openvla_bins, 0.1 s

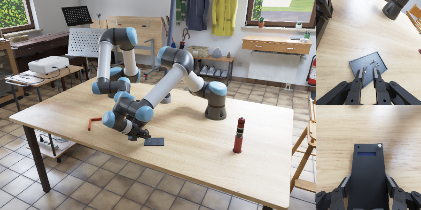R -129 102 1591, 28 50 82, 89 18 -42, 71. L -67 179 1385, 63 40 67, 77 -18 -61, 20. Camera 819, -2 -90 -44

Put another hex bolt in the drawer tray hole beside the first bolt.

128 128 128 128 128 128 179 127 128 128 141 135 134 61
